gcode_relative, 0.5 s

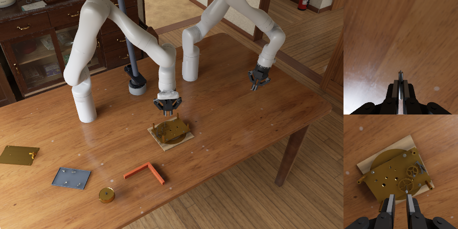R 403 -40 169, -1 2 -100, -47 -88 -1, 16. L 414 514 92, -5 -15 -99, 86 50 -12, 5. Camera 1343 -610 1194, -61 39 -69, 53 85 0

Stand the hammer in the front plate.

T1 G91 G1 X7.1 Y53.4 Z15.4 A-0.3 B-0.2 C-25.7 S16.0
T2 G91 G1 X3.5 Y-53.6 Z6.5 A-11.8 B-9.0 C-31.9 S0.0
